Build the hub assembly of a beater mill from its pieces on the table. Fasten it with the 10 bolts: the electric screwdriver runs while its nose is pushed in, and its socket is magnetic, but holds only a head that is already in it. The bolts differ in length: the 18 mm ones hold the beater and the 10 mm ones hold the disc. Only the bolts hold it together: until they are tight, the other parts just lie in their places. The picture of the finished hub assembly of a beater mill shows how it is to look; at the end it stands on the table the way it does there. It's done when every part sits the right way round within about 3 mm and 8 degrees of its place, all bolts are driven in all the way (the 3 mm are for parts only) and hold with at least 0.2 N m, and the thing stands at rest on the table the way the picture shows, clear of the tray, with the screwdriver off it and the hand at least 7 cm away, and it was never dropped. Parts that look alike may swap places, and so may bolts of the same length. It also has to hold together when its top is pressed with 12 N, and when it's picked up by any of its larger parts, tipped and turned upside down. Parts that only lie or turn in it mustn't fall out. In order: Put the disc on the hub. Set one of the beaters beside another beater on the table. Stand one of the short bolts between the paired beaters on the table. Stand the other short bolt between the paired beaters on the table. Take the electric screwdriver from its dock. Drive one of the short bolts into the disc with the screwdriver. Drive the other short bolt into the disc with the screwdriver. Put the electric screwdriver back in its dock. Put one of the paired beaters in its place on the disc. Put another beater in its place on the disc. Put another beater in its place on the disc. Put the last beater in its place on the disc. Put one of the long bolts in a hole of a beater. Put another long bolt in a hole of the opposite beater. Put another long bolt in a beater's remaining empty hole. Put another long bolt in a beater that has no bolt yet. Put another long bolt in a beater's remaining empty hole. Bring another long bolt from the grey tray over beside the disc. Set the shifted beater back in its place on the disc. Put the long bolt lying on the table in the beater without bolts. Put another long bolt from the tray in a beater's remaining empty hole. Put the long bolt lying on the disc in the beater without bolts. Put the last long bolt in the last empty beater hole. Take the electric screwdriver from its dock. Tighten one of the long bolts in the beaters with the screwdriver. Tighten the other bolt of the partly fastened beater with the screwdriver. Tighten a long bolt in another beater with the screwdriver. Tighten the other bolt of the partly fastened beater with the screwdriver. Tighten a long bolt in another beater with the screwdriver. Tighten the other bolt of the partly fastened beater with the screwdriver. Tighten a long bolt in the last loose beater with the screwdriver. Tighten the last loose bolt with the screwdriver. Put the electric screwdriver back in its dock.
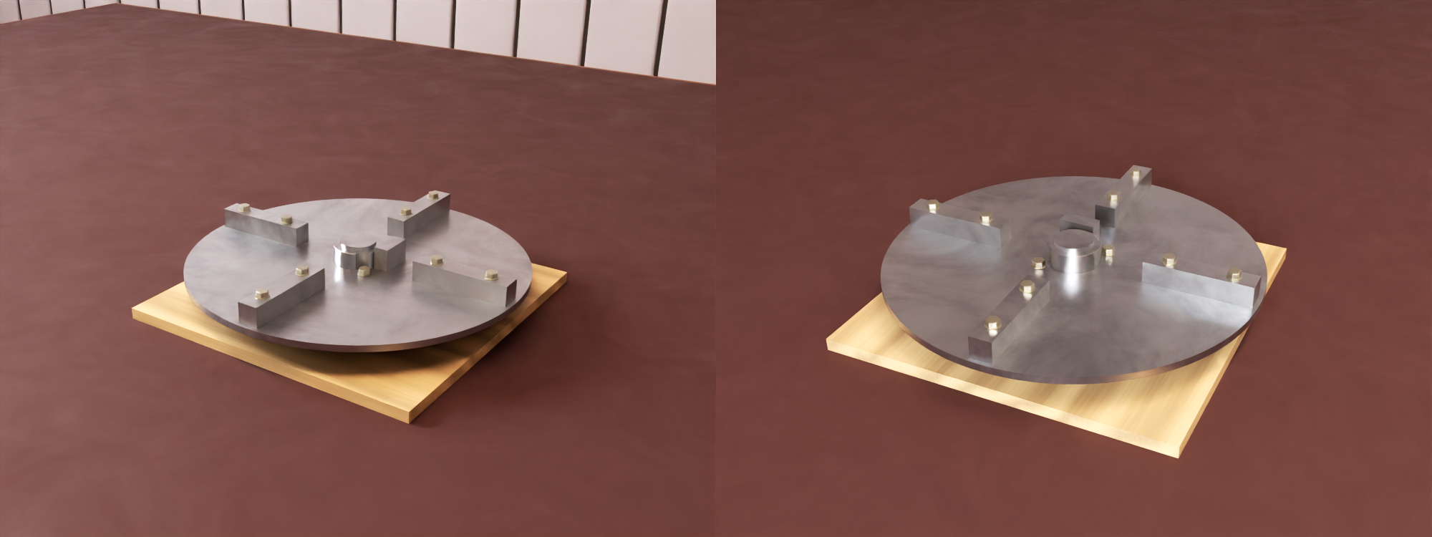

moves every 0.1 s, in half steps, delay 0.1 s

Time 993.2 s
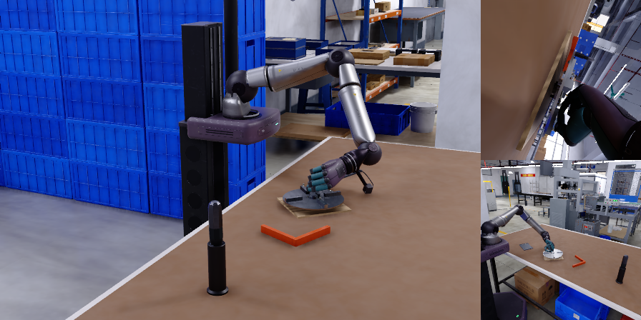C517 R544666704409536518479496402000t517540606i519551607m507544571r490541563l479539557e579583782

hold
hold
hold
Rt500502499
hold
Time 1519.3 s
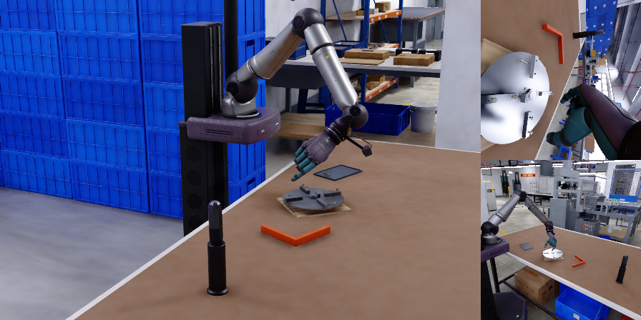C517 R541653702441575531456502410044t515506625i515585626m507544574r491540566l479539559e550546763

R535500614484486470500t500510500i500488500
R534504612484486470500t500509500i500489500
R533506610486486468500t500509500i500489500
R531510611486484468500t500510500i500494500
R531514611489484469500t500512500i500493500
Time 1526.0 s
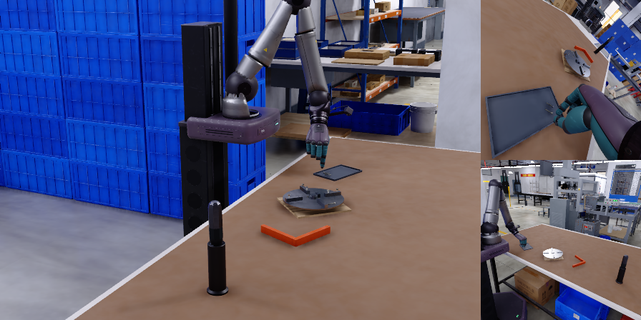C517 R565667770499600496486496401000t515539624i516554626m507544574r491540566l479539559e545532809

Rt500502499i500497499
R504504495500498500500t500503499i500496499m500500499r500500499l500500499
R512508489500494500500t500503499m500500498
R517514486500492500500r499500498
R517516486500492500500l500500499
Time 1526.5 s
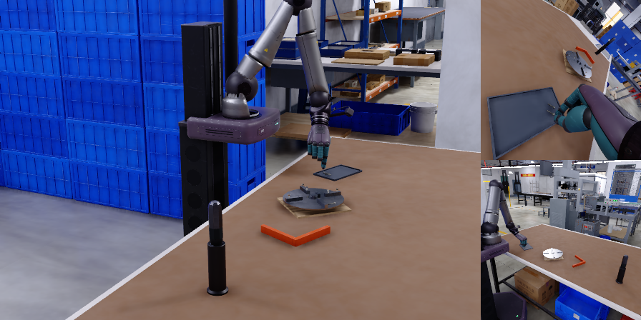C517 R567668769499600496488496401000t515540625i516552626m507544572r490540565l479539558e546533809

R509518492e522516497
R504514495i501496499
R499510498
R499506498
R499504498i500497499
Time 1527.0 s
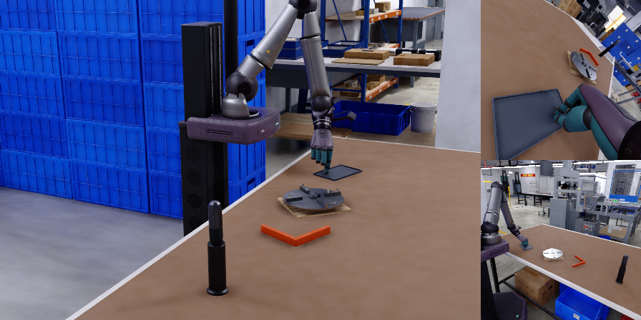C517 R569671767499600496491496400000t515540625i517552626m507544572r490540564l478539558e550536809

hold
hold
hold
R498502501
hold
hold
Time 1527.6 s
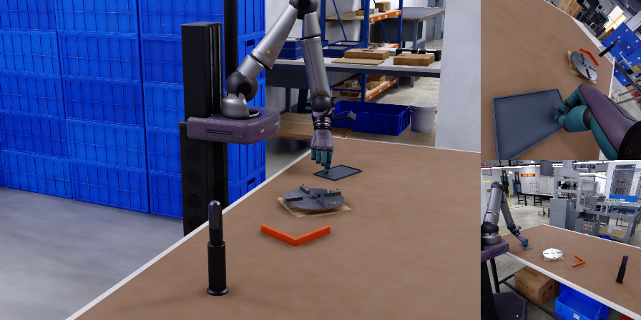C517 R569672767499600496491495400000t514540625i517551626m507544572r490540564l478539558e551536809

hold
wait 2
R496500501r500500501
hold
R494500502499508498500
R495500503499520498500
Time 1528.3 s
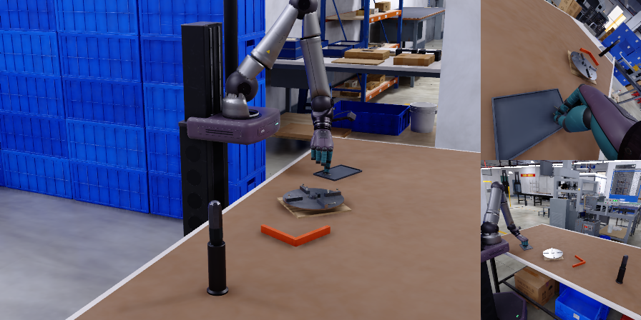C517 R569672767499600496491495400000t515540625i517551626m507544572r490540564l478539558e550536809

R496500505500530500500
R497500507501534502500
R498500508501534502500
R498500508500534500500
R500500507500536500500
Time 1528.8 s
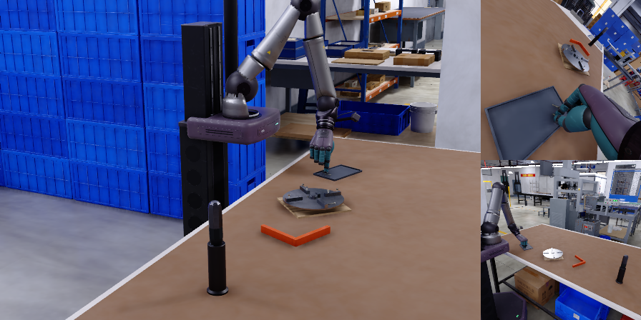C517 R569672769498600495471495404000t515540625i517551625m507544572r490540564l478539558e552537807

R500500507500536500500
R501500504502534499500
R501500504502530499500
R501500504500522500500t500503499i500499499m500500501l501500501
R498500501500512500500t501500499i500502500r500500501
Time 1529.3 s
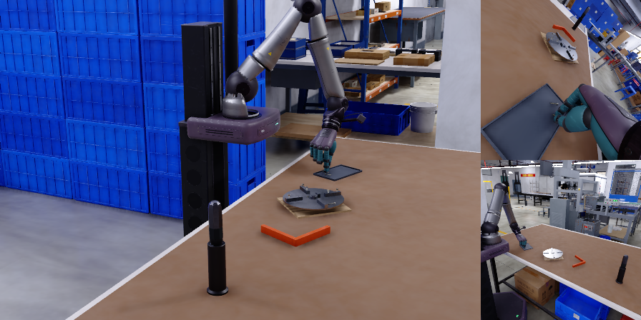C517 R569672770498600496447496415000t515540625i517551625m507544572r490540564l478539558e554538804

Rt500498499i499505500m499500502l500500502
Rt500498500i499507501r500500501
Ri499507501
Ri499508500m500500501
Ri499506499
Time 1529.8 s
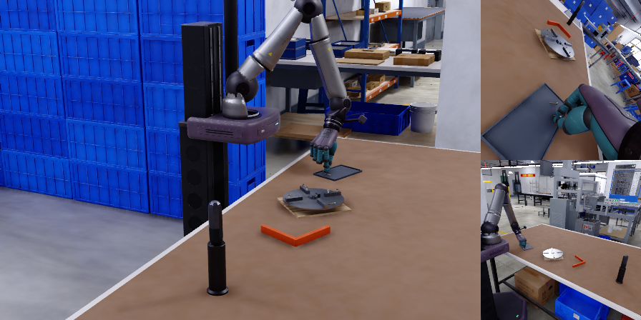C517 R569672771498600496443495418000t515537624i516552626m506544574r490540566l478539559e554539804

Rt501499500i500503499
Ri500501500
hold
R499498498i500499500
R501498497
R501492497t500499500
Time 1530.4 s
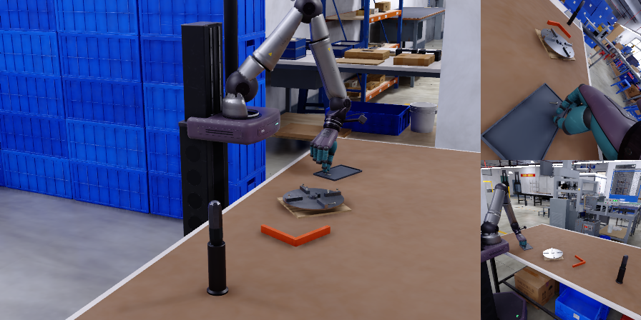C517 R569672771497600496443495418000t515537624i516557626m506544575r490540566l478539560e554539804

R499484498
R493480504
R486480512
R485484517t500501500
R486486519e486488500
